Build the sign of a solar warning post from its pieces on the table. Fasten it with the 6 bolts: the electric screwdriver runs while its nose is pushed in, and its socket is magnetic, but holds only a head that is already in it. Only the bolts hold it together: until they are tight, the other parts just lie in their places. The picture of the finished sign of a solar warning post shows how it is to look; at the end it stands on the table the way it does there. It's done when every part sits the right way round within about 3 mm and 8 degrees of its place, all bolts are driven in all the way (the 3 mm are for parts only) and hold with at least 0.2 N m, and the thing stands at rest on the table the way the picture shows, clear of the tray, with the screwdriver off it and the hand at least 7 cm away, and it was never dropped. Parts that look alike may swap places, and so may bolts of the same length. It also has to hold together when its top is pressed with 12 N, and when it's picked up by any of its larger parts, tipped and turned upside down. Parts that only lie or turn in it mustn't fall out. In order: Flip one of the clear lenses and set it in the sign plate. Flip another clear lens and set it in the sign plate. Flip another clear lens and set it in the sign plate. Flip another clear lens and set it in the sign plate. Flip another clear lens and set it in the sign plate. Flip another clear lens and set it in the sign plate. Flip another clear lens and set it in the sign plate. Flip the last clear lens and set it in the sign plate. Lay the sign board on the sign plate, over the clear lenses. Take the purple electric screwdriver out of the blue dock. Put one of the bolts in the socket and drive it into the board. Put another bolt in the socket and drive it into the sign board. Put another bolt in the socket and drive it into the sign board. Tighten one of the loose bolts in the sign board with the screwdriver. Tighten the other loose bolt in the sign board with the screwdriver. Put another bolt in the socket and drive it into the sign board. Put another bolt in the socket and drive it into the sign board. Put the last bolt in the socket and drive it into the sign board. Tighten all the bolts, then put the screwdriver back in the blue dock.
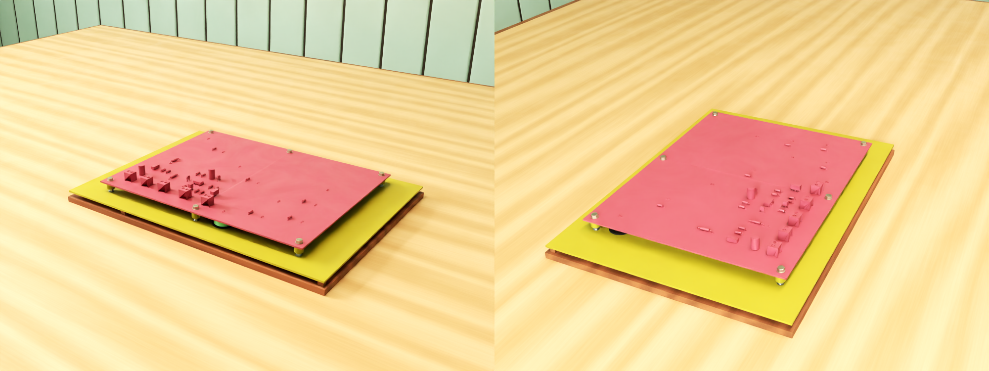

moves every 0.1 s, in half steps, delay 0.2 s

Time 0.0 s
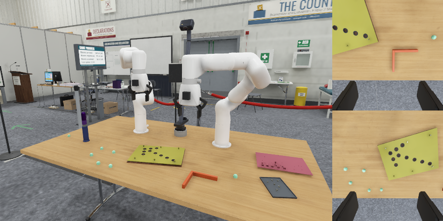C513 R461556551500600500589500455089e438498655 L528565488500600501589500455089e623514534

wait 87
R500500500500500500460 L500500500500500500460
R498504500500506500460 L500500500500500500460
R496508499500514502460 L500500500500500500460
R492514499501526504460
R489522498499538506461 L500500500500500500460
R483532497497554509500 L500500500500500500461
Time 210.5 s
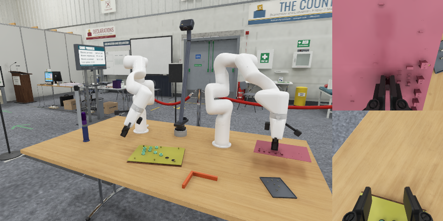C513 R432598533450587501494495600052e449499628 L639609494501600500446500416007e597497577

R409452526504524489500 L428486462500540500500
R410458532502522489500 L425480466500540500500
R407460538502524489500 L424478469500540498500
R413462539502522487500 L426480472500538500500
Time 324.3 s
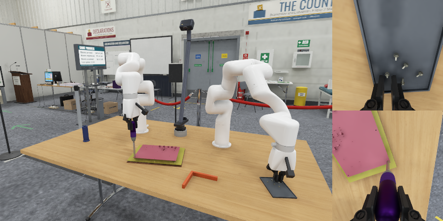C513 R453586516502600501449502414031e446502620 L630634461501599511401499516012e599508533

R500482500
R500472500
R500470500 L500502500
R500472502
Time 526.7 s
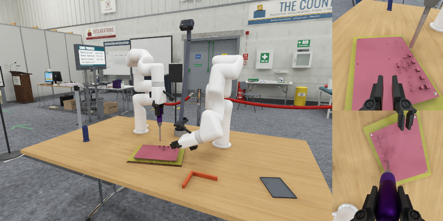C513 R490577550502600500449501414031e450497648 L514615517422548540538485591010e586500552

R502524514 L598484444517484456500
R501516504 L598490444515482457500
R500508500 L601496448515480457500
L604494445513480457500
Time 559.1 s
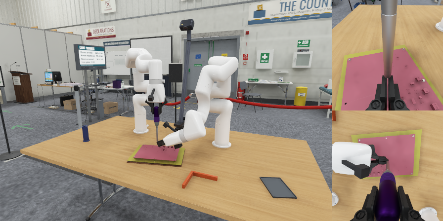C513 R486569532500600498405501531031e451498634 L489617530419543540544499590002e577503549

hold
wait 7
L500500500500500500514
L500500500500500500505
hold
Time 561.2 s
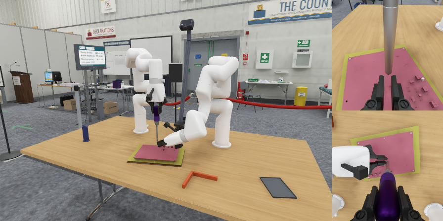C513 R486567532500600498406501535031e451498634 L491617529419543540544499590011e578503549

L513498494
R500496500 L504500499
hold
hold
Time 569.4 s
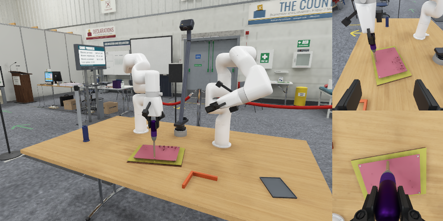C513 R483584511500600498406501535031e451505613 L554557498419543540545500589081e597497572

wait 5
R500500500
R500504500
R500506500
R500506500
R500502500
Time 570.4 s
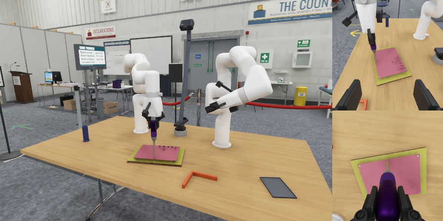C513 R482585511500600498406501535031e451505613 L554557498419543540545500589081e597497572

R500502500
R500502500
R500502500
hold
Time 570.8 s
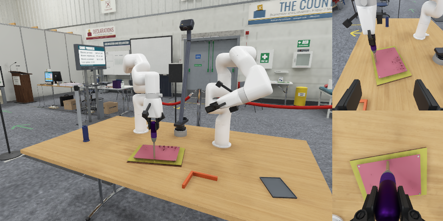C513 R482586511500600498406501535031e451505613 L554557498419543540545500589081e597497572

R500502500
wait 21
R500508500
R500510500
R500512500
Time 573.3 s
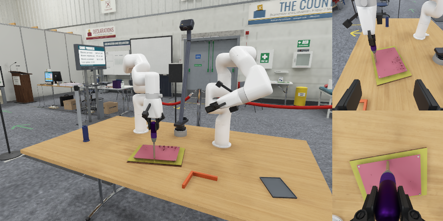C513 R482586511500600498406501535031e451505613 L554557498419543540545500589081e597497572

R500512502
hold
hold
R500510500
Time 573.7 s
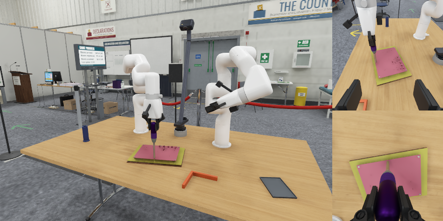C513 R482587511500600498406501535031e451505612 L554557498419543540545500589081e597497572

hold
hold
R500510502
hold
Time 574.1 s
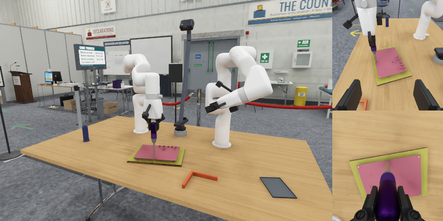C513 R482587511500600498406501535031e451505612 L554557498419543540545500589081e597497572

hold
R500510500
hold
hold
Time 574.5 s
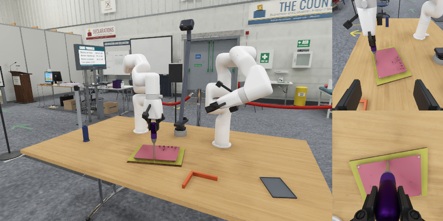C513 R482587511500600498406501535031e451505612 L554557498419543540545500589081e597497572

R500510502
hold
hold
hold
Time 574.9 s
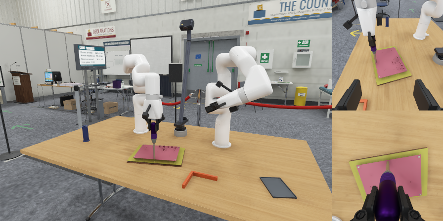C513 R482587511500600498406501535031e451505612 L554557498419543540545500589081e597497572

hold
hold
hold
hold
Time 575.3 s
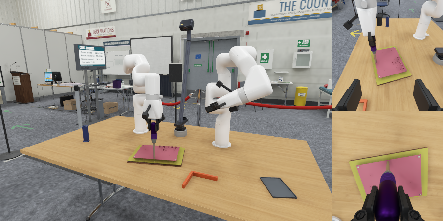C513 R483587511500600498406501535031e451505612 L554557498419543540545500589081e597497572

hold
hold
hold
R500510500
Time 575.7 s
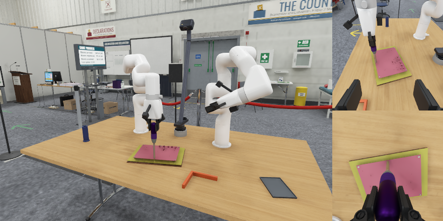C513 R483587511500600498406501535031e451505612 L554557498419543540545500589081e597497572

hold
hold
R500508502
hold
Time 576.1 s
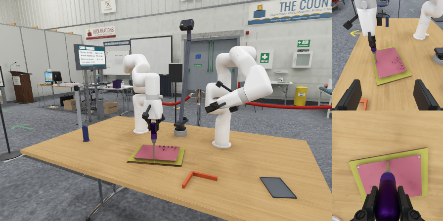C513 R482587511500600498406501535031e451505612 L554557498419543540545500589081e597497572

hold
hold
hold
hold
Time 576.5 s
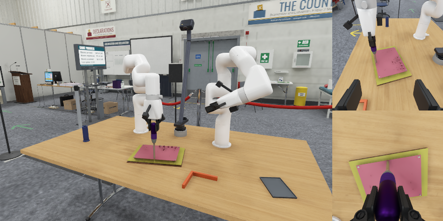C513 R483587511500600498406501534031e451505612 L554557498419543540545500589081e597497572

hold
hold
hold
hold
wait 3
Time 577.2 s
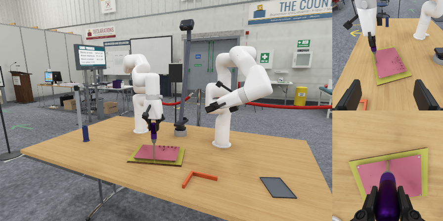C513 R482587511500600498406501535031e451505612 L554557498419543540545500589081e597497572

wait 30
R500506502
R500504502
R500498502
R500492502
R500484502
R498474500
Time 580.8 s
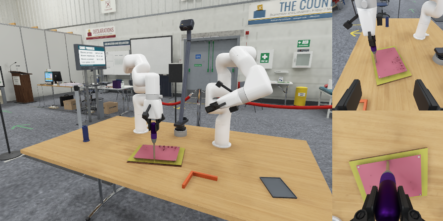C513 R482587511500600498406501535031e451505613 L554557498419543540545500589081e597497572

R488462500
R474458501
R450464507
R435468509
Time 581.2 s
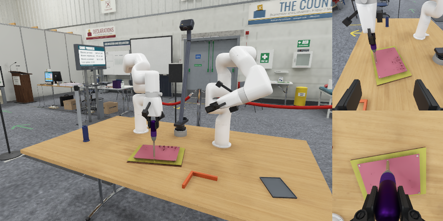C513 R481582511500600498406501535031e450504614 L554557498419543540545500589081e597497572

R419482514
R417496514
R423512513
R433522512
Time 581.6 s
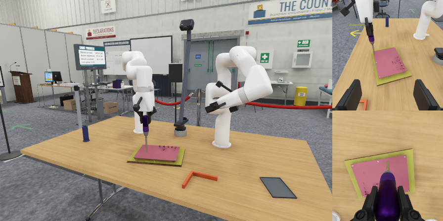C513 R465577514500600498406501535031e448502620 L554557498419543540545500589081e597497572

R457528508
R470524505
R486520502
R496514503
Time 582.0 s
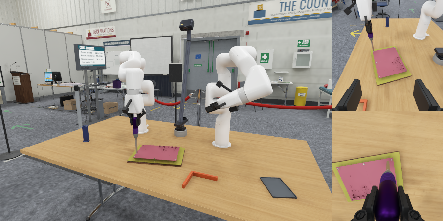C513 R455582515500600498406501535031e446501622 L554557498419543540545500589081e597497572

hold
hold
hold
hold
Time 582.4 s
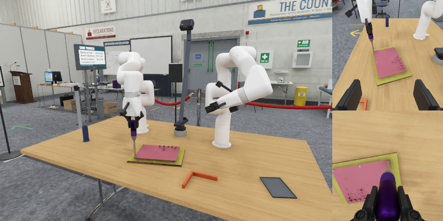C513 R454585516500600498406501535031e446501622 L554557498419543540545500589081e597497572

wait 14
R500500500
R498502500
R496506503
R496508503
R498508502
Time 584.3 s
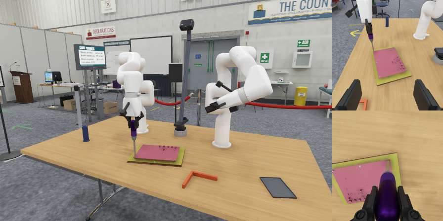C513 R454586516500600498406501535031e446501622 L554557498419543540545500589081e597497572

R500504500
R500504500
R500504502
R498502502
hold
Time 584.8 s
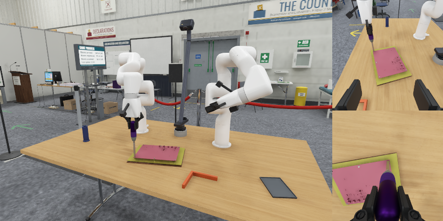C513 R454586516500600498406501535031e446501621 L554557498419543540545500589081e597497572

R498502500
R498500498
R499500496
R502500498
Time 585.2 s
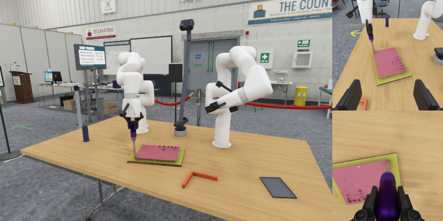C513 R454586516501600498406501535031e446501622 L554557498419543540545500589081e597497572

hold
R504500501
hold
R504498501
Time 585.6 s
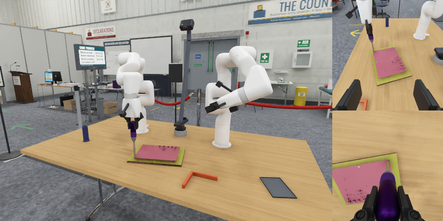C513 R454586516500600498406501535031e446501621 L554557498419543540545500589081e597497572

R503498504
R501498504
R498500502
hold
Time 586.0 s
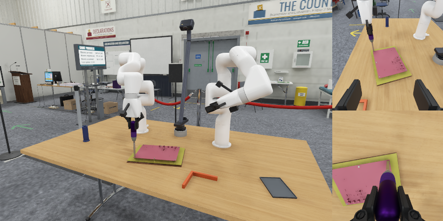C513 R454586516500600497406500535031e446501622 L554557498419543540545500589081e597497572

R498500498
R500500498
hold
hold
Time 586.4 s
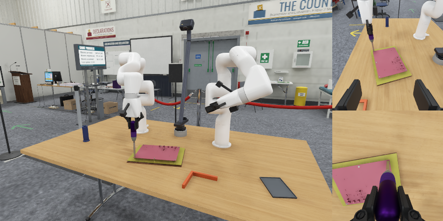C513 R454586516500600498406501535031e446501622 L554557498419543540545500589081e597497572

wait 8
R500504500
R500508500
R500512500
R500514500
R500514502
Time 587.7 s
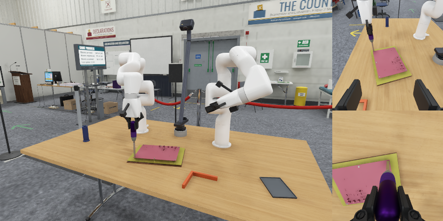C513 R454586516500600498406501535031e446501621 L554557498419543540545500589081e597497572

R500514502
hold
hold
hold
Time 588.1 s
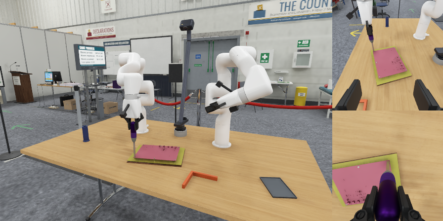C513 R454587516500600498406501535031e446501621 L554557498419543540545500589081e597497572

R500512502
hold
hold
hold
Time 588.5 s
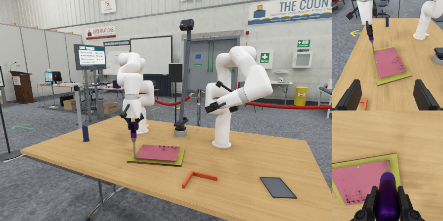C513 R454587516500600498406501535031e446501621 L554557498419543540545500589081e597497572

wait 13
R500510502
R500506502
R500502502
R502498502
R502492502
R500484502
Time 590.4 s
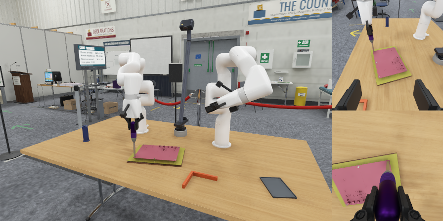C513 R454587516500600498406501535031e446501621 L554557498419543540545500589081e597497572

R501474506
R504462511
R506462523500500502500
R508464537
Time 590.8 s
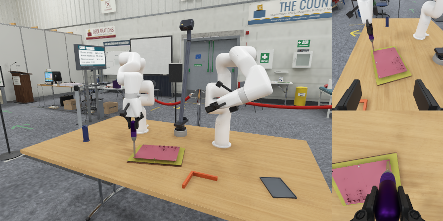C513 R454583517500600498406501535031e446500623 L554557498419543540545500589081e597497572

R514462554
R516466570500500502500
R519478586
R521488596
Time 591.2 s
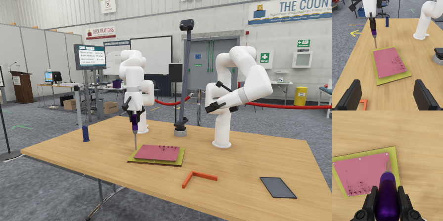C513 R457576528499600498406500535031e448498635 L554557498419543540545500589081e597497572

R519502596
R514512593
R512520581
R508528568502500498500
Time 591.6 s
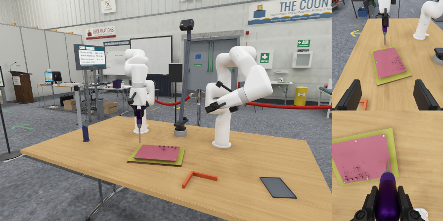C513 R460575545498600497406499535031e450497654 L554557498419543540545500589081e597497572

R507530550
R504528534
R503522518500500498500
R501516508
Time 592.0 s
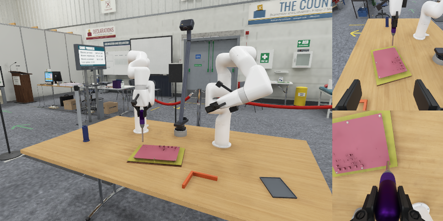C513 R462581557500600498406500535031e451499664 L554557498419543540545500589081e597497572

R500508502
hold
hold
hold
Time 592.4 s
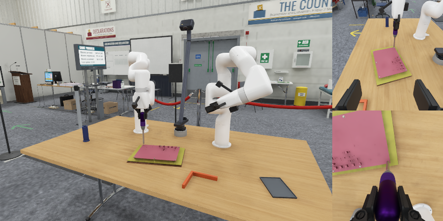C513 R462584559500600498406501535031e451499664 L554557498419543540545500589081e597497572

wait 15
R500500500
R498504502
R498508502
R498510502
R500508500
R500506500
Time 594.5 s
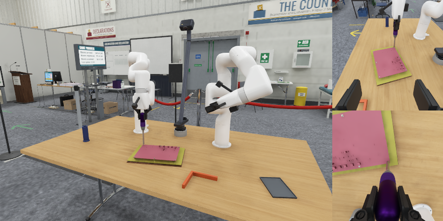C513 R462585559500600498406501535031e451499664 L554557498419543540545500589081e597497572

R500504500
R499504504
R497502505
R496502503
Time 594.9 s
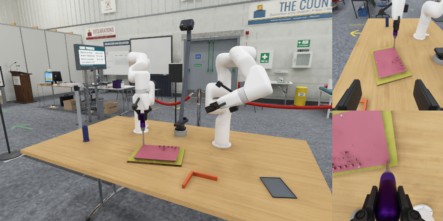C513 R462586559500600498406501535031e451499664 L554557498419543540545500589081e597497572

R498500498
hold
R500500498
R502500498
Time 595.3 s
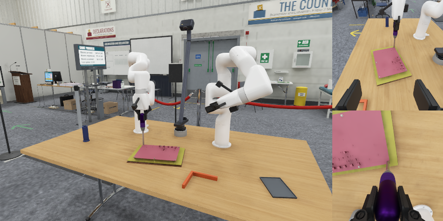C513 R461586559501600498406501535031e451499664 L554557498419543540545500589081e597497572

R504500497
R504498499
R504498501
hold
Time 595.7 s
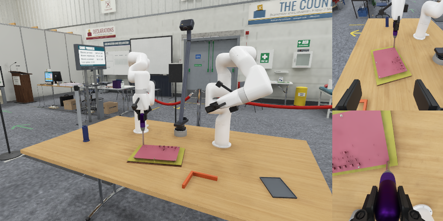C513 R462586559500600498406501535031e451499664 L554557498419543540545500589081e597497572

R500500502
R498500502
hold
R498500500
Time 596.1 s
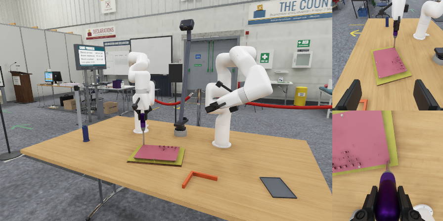C513 R462586559500600498406501535031e451499664 L554557498419543540545500589081e597497572

hold
hold
hold
hold
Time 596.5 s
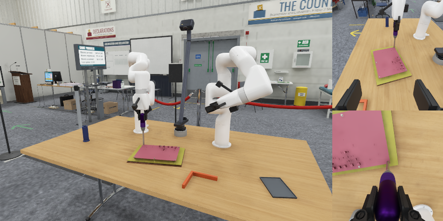C513 R462586559501600498406501535031e451499664 L554557498419543540545500589081e597497572

hold
Re510500500
hold
hold
hold
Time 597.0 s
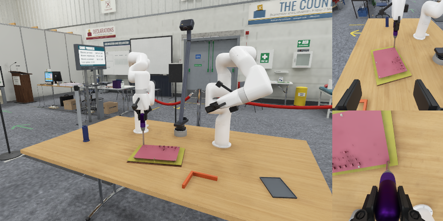C513 R462586559500600498406501535031e452499664 L554557498419543540545500589081e597497572

hold
R500504498
R500510498
R500512500
R500512502
